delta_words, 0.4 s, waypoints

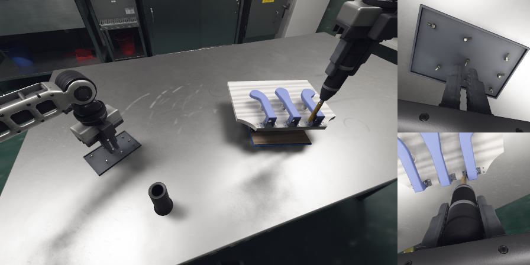R 320 201 372, 0 100 -1, 100 0 4, 37. L -261 430 327, 1 100 -1, 55 0 83, 9. Base. Head -4 48. Camera 1222, 0 74 67, 100 0 0

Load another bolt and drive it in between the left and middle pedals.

R right 1 down 3 tipaway 0 close 10 L right 1 down 12 away 2 open 1 B500500500 E499500
